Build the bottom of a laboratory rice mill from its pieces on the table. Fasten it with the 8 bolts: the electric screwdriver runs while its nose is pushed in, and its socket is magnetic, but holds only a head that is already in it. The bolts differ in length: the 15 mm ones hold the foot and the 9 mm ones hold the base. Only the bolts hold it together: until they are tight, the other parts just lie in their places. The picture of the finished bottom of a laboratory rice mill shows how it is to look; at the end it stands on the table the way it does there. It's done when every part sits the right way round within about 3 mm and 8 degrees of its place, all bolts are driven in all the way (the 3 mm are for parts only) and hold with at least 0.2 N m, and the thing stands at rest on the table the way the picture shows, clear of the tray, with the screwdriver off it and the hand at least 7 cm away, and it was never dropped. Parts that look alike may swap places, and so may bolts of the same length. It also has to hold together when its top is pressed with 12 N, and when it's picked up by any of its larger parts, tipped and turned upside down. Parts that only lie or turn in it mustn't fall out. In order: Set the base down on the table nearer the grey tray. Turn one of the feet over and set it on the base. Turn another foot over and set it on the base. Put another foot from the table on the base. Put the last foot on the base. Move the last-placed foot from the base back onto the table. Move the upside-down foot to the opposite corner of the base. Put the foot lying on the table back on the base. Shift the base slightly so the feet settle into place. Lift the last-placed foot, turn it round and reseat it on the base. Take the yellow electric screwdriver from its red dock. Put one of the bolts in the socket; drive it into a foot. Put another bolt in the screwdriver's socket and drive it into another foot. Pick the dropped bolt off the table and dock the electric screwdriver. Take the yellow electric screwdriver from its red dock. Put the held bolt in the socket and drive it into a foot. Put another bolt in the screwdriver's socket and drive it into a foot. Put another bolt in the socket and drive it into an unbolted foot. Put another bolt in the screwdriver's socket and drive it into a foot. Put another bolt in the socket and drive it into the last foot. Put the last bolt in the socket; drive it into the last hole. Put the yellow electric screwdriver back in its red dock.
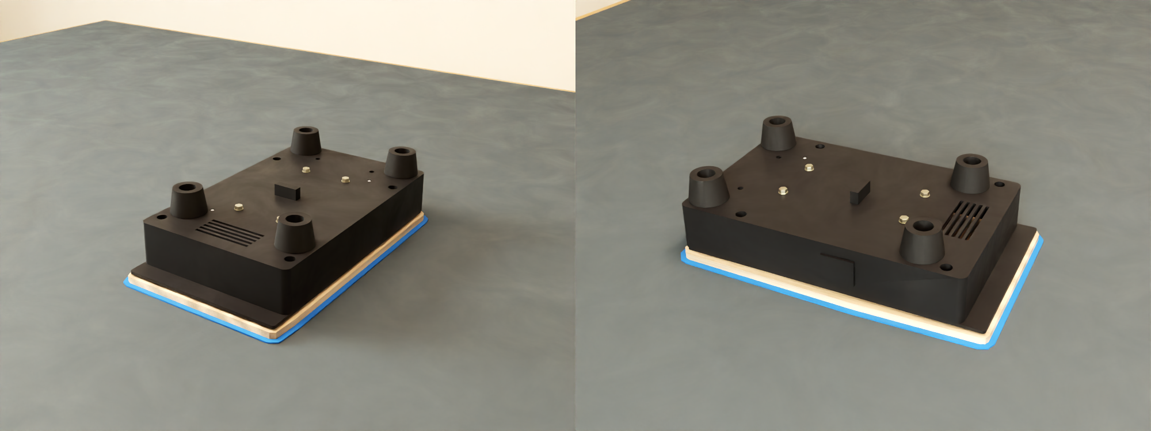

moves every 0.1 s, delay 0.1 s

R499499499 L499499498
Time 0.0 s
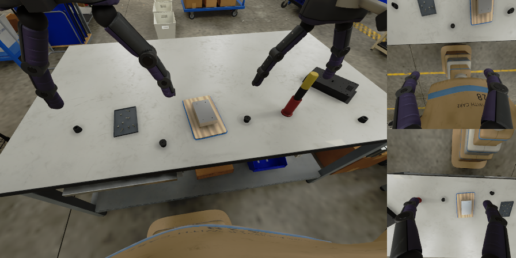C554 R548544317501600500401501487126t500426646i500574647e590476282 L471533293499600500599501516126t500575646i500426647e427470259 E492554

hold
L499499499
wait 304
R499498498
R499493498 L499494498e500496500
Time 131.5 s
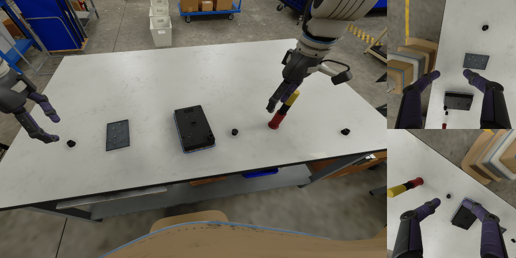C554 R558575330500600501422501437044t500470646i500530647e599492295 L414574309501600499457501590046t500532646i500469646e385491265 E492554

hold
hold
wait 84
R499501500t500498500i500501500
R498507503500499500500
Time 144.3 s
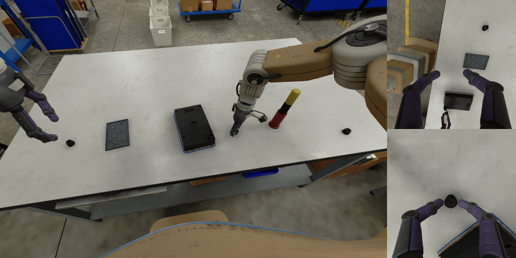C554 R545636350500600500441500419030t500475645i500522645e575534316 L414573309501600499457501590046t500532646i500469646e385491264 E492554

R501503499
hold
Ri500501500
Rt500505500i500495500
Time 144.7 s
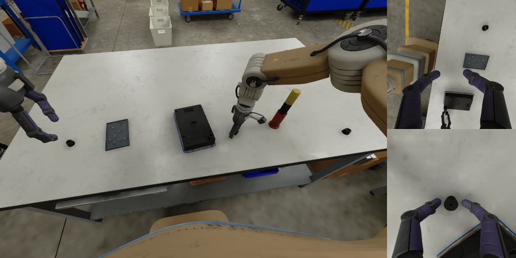C554 R545638350500600500441500419041t500471646i500528647e575536316 L414573309501600499457501590046t500532646i500469646e385491264 E492554

hold
Rt500505500i500495500
Rt500505500i500495500
Rt500505500i500495500
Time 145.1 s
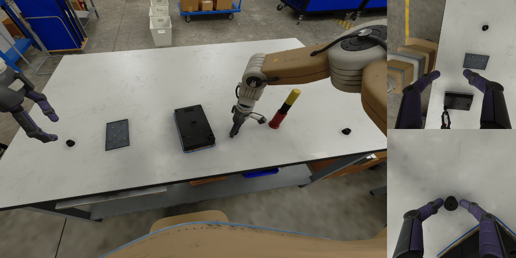C554 R545638350500600500441500419030t500476646i500523647e575536316 L414573309501600499457501590046t500532646i500469646e385491264 E492554

Rt500505500i500495500
Rt500505500i500495500
Rt500502499i500497499
Rt500505498i500492497
Rt500508497i500487495
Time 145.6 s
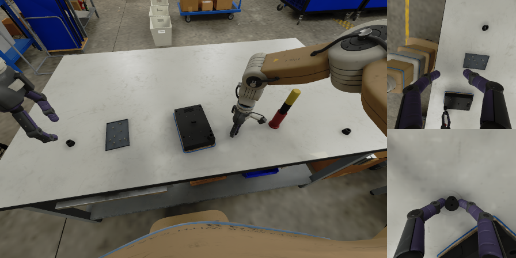C554 R545638351500600500441500419023t500481647i500520647e575536316 L414573309501600499457501590046t500532646i500469646e385491264 E492554

Rt500509497i500487495
R500497499t500509497i500487496
R500495499
R500492499
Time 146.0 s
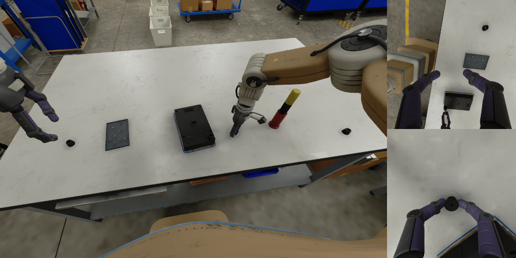C554 R545638351500600500441500419021t500481646i500519646e575535316 L414573309501600499457501590046t500532646i500469646e385491264 E492554

R501489499
R500484498
R500483498t500509497
R501489499
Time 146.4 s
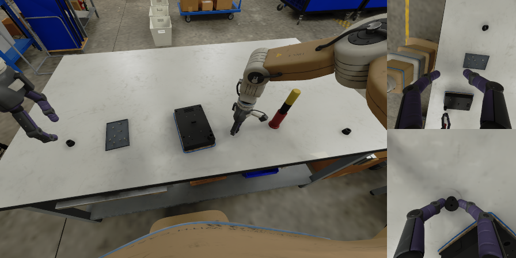C554 R545634350500600500441501419021t500481646i500518646e576533316 L414573309501600499457501590046t500532646i500469646e385491264 E492554

hold
hold
hold
hold
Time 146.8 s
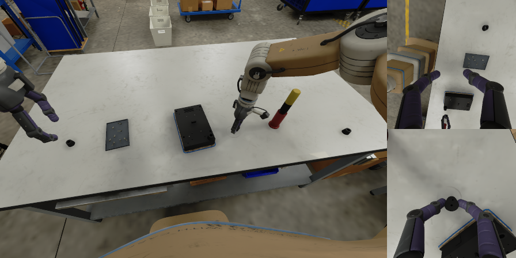C554 R545631351500600500441500419021t500481646i500519646e576531316 L414573309501600499457501590046t500532646i500469646e385491264 E492554

R500498498
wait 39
R501495499 L503499500501502497500
R501491499 L507499502502506493500
R500484499 L512499504503511488500
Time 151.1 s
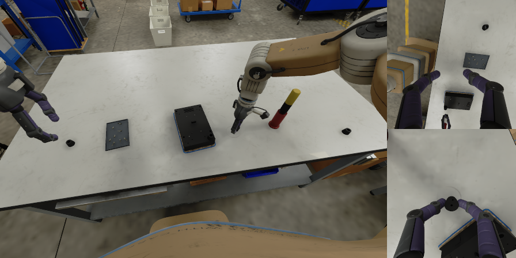C554 R545631350500600500441500419021t500481646i500519646e576531316 L414573309502600499458502591046t500532646i500469646e384491264 E492554

R499477500 L518499506505515482500t500501500i500499500
R494473498500499504500 L521499508507518479500
R488471496499498509500 L522499510510520477500
R481472493497497516500 L523499510512519476500
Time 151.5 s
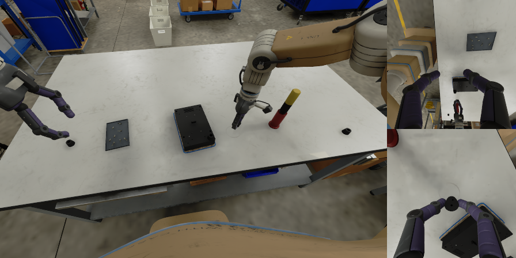C554 R544622351498600501442499419021t500481646i500519646e579525315 L422573312526597503478503598047t500532646i500469646e378497261 E492554

R475472490497497522500 L524500510513518476500
R470471487497497526500 L524501510515517477500
R468472486497496528500 L524501509517516477500
R467473486497496529500 L523502509518515477500
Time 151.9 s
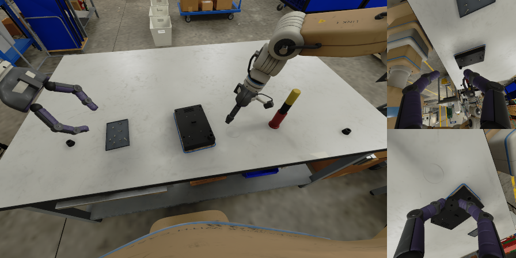C554 R533610347470595497448481417021t500481646i500519647e591523312 L433574317558581507505487599048t500533646i500468646e369509258 E492554

R467474486498496528500 L523502509519514477500
R466473487498497529500 L524502509521512477500e494530503
R465473487498497529500 L524501510522510477500
R465473487499497529500 L524500510523509477500
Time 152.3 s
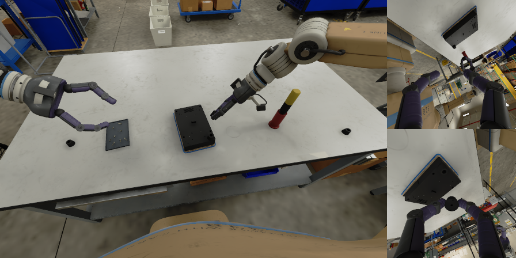C554 R517599342435575492465460415021t500481646i500519647e602530308 L444575322583555511517458589048t500533646i500468646e365522258 E492554

R465474486499498529500 L525501509523507477500
R466473487499499529500 L525501508523505478500
R465473487499499530500 L526503508523503479500
R466474488500499529500 L527502507518501483500
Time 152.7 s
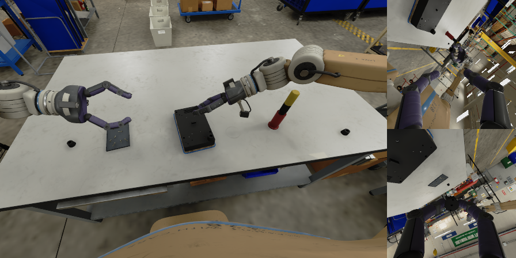C554 R501588336410543488487449415021t500481646i500519647e605543306 L454576327597522513508427568048t500533646i500468646e367538263 E492554

R468477489500499527500 L527501506512500488500
R474482491500500522500 L527500505507500493500
R483488494500501515500 L525499503
R491493496500501508500 L520499501
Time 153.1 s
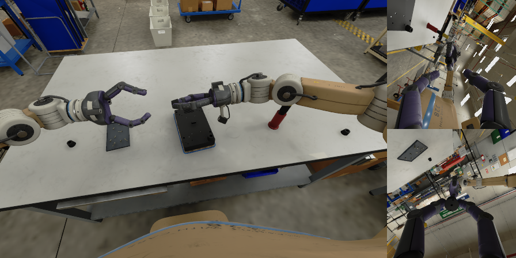C554 R487578332401508487507448415021t500481646i500519647e601556305 L466576330599502513495415553048t500533646i500468646e373549269 E492554

R497497497500500504500 L514498500
R500499498 L507498499
L503498499
hold
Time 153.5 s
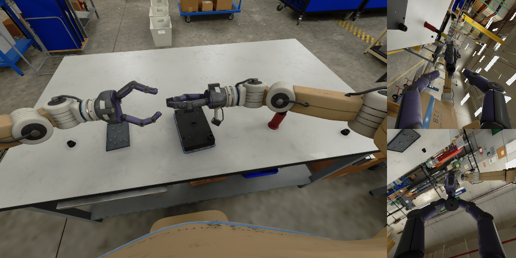C554 R485576332401500487511449415021t500481646i500519647e599560304 L472576331599501513494415552048t500533646i500468646e376550272 E492554

L500499499
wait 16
L501498499
L504498498
L507499498t500499500
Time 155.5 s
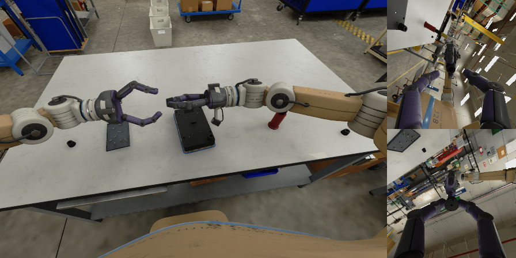C554 R485576332401500487511449415021t500481646i500519647e599560304 L472576331599501514494415552048t500533646i500468646e376550272 E492554

L510500498500501500500
L512499499t500498500i500502500
L513498499t500495499i500508499
L511499499t500493498i500511498
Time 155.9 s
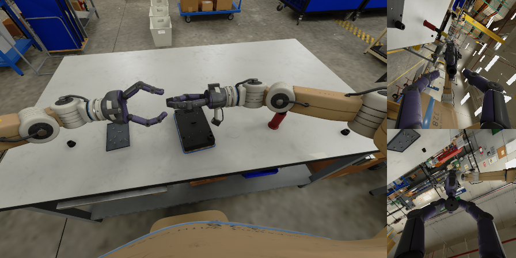C554 R485576332401500487511449415021t500481646i500519647e599560304 L477576331599501513494415552045t500531646i500469646e378551274 E492554

L510499500t500491498i500513497
L508499500t500502501i500496501
L506499499
Li500492502
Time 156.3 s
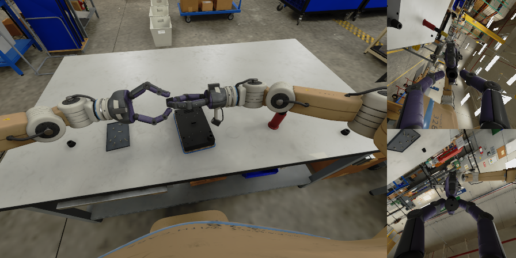C554 R485576332401500487511449415021t500481646i500519647e599560304 L480576331599501513494415552033t500526645i500477645e380552276 E492554

L502498499
Lt500496500i500503500
Lt500495500i500504500
Lt500495500i500505500
